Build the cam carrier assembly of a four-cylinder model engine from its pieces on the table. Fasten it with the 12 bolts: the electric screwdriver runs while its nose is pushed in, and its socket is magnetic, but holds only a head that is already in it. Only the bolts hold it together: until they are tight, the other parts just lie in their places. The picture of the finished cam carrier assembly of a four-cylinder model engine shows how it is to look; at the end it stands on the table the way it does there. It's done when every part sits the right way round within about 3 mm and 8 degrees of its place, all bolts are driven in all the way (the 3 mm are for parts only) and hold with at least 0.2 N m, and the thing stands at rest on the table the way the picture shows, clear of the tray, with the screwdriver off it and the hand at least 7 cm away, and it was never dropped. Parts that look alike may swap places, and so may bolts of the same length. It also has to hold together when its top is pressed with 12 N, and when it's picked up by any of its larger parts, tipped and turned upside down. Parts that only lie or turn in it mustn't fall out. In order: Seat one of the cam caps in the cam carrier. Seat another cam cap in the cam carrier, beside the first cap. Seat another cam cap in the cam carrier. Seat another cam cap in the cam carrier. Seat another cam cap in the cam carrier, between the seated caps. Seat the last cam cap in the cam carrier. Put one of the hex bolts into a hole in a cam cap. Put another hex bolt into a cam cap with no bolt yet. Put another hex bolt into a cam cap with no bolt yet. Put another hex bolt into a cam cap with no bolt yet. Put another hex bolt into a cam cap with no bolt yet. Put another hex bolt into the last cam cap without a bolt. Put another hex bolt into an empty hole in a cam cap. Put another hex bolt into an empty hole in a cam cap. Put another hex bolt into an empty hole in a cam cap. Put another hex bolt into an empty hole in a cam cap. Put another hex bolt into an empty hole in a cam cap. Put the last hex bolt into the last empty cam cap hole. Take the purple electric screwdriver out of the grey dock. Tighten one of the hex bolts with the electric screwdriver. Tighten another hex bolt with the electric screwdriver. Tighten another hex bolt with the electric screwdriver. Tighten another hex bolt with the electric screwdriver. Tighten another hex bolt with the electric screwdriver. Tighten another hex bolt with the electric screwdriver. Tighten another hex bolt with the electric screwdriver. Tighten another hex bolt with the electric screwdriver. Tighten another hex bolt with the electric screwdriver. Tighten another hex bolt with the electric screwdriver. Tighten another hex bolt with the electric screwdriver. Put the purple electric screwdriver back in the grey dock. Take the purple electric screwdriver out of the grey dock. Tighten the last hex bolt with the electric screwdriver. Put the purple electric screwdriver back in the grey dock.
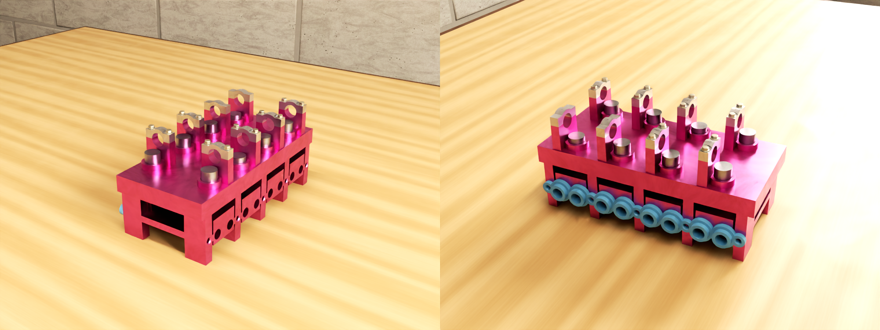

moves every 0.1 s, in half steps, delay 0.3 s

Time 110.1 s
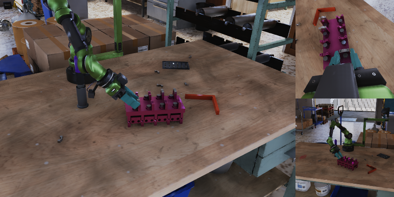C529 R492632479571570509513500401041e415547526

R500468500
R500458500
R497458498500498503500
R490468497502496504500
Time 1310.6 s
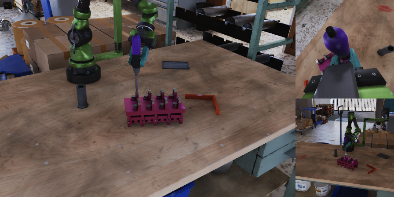C529 R491602497478570432405500530033e443527571

hold
hold
hold
hold
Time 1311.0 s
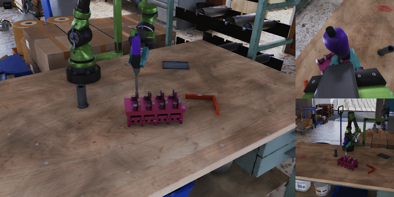C529 R491602497478570432405500530033e443527571

hold
hold
R499508502
hold
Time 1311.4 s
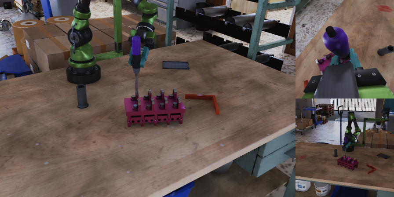C529 R491602497478570432405500530033e443527571

hold
hold
hold
hold
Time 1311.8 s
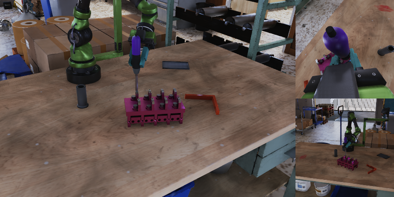C529 R490602497479570432405500530033e443527571

hold
R500506500
hold
hold
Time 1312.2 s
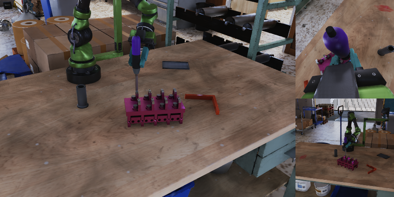C529 R490602497479570432405500530033e443527571

R500508500
hold
hold
hold
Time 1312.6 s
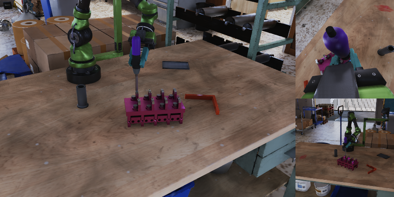C529 R490603497479570432405500530033e443527571

hold
hold
hold
hold
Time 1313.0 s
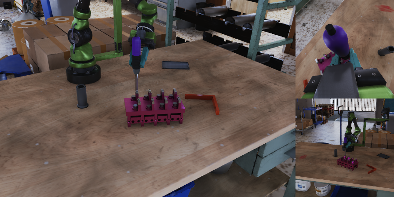C529 R491603497479570432404500529032e443527571

R498508499
hold
hold
hold
hold
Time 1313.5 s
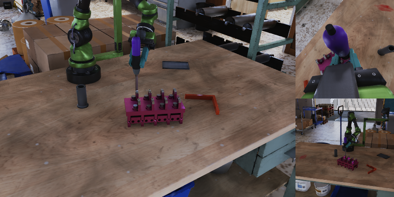C529 R491603497479570432405500530032e443527571

hold
hold
hold
hold
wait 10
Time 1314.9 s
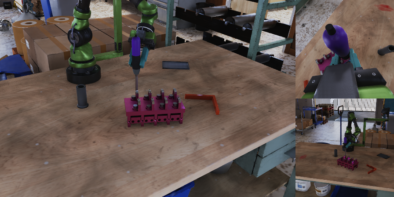C529 R491603497479570432405500530032e443527571

hold
hold
hold
hold
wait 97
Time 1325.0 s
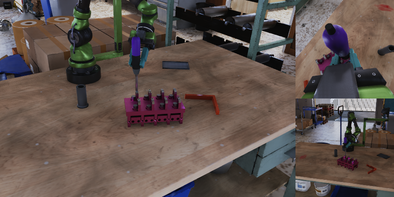C529 R491603497479570432405500530032e443527571

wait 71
R498502499
R497490500
R497478500
R499468502
R497462500500502500500
R489468501500510500500
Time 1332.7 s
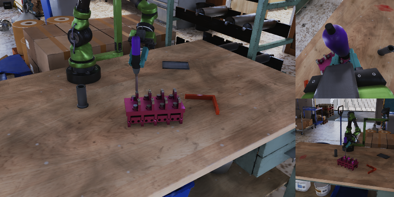C529 R490602497479570432405501530032e442526571

R478478503501518498500
R465484506502526497500
R451486507502536497500
R439490510504544498500
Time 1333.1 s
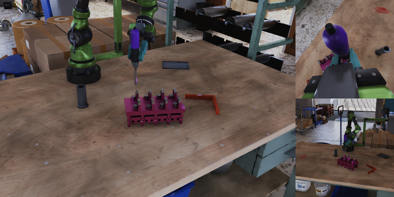C529 R488595498475571434406500535032e440526572

R428492515504550498500
R424496517504554498500
R422500518503554500500
R423502521502554501500
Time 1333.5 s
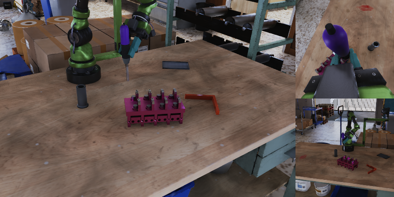C529 R477593500460573445420501560032e439525572

R423504521500554503500
R424508522499552504500
R426510523499552504500
R432512523499552504500
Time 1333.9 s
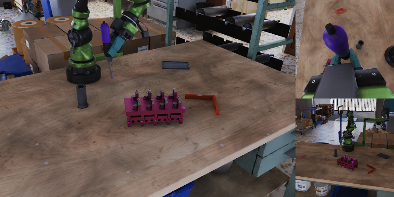C529 R458593504440575470455500589031e438525571

R436514521499552507500
R441516520500550510500
R451516517499544507500
R466516511499534507500
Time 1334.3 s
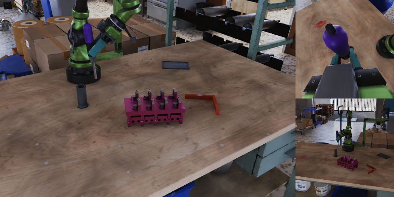C529 R444596509432573492488499599031e438526569

R479518507501524506500
R486524505500514503500
R492532504499506502500
R496544502
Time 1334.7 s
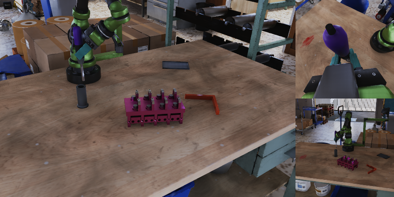C529 R435600512428568513518500598031e440527564

R500552500500500500500
R500552500
R502546501
R500538500500500500500
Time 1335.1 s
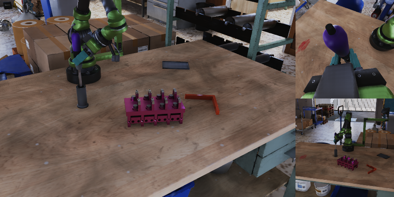C529 R433608512428568517523500597031e443529561

R500532500
R500526500
R500524500
R501520498
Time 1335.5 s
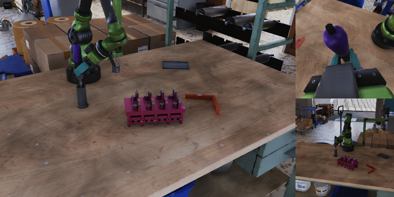C529 R433618512428568517523500597031e447531557

R501516498
R501512498
R500508500
R502508501
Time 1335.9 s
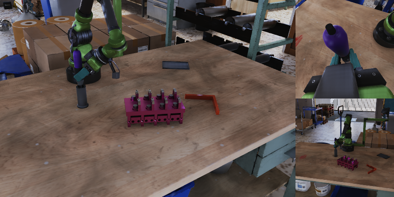C529 R433623512428568517523500597031e449533555

R502508501
R500508500
R500508500
hold
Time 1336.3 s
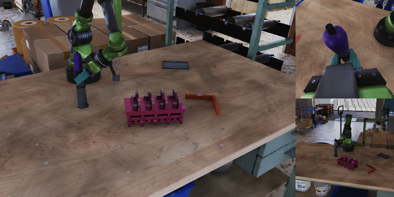C529 R433625512429568517523500597031e450533554

R500500500
hold
hold
hold
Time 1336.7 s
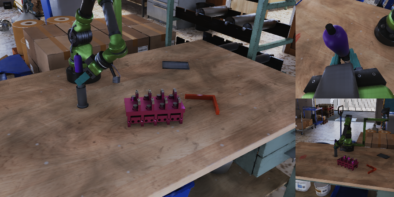C529 R433627512428568517523500597031e450534553

hold
R500500500500500500525
hold
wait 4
R503498500
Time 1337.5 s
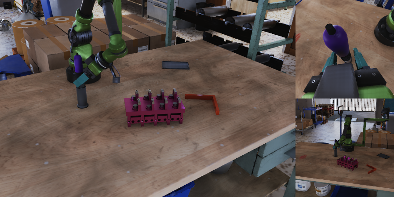C529 R433627512428568517523500597056e450534553

R508492499
R515482497
R522472494
R530462491
R541450489
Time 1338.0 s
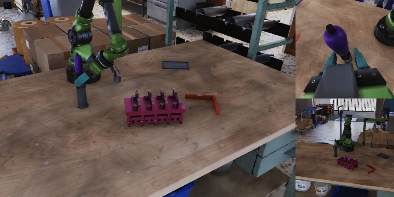C529 R435625512429568517523500597056e450534554

R549442490
R546444490
R537454491
R526466493
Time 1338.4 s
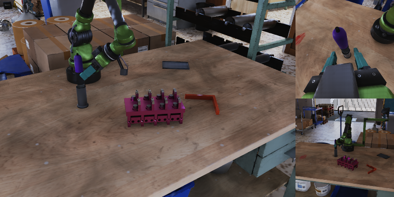C529 R445613510429568517523500597056e451533556

R516476495
R508488499
hold
hold
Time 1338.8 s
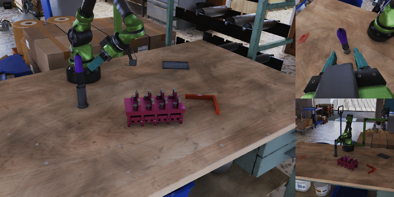C529 R450606508429568517523500597056e452533557

hold
hold
hold
hold
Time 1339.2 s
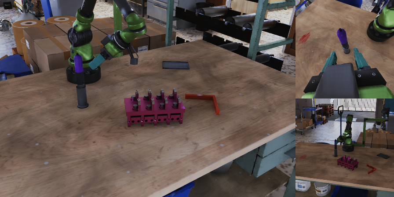C529 R450606508429568517523500597056e452533557

hold
hold
hold
hold
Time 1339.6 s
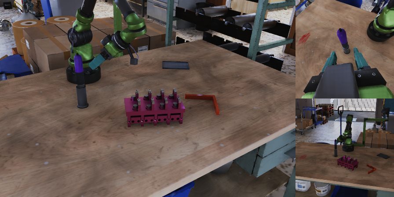C529 R450606508428568517523500597056e452533557

hold
hold
hold
hold
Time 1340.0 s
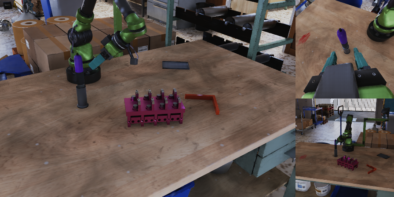C529 R450606508428568517523500597056e452533557

done
